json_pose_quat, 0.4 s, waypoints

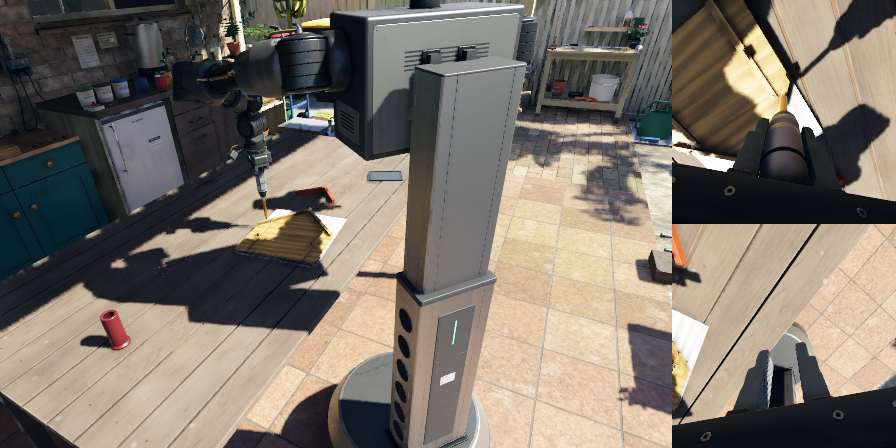R 451 -171 237, 0 0 -100, 0 -100 0, 25. L 534 298 171, 0 -1 -100, 100 5 0, 32. Base. Camera -753 518 767, 80 -30 -51, -38 -93 -4
{"right": {"position": [0.451, -0.171, 0.237], "rotation": [0.001, 1.000, 0.000, 0.000], "gripper": 0.025}, "left": {"position": [0.534, 0.298, 0.171], "rotation": [0.005, 0.689, 0.725, -0.003], "gripper": 0.032}, "base": [0.000, 0.000, 0.000]}

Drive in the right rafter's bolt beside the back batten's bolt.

{"left": {"position": [0.532, 0.298, 0.169], "gripper": 0.000}}
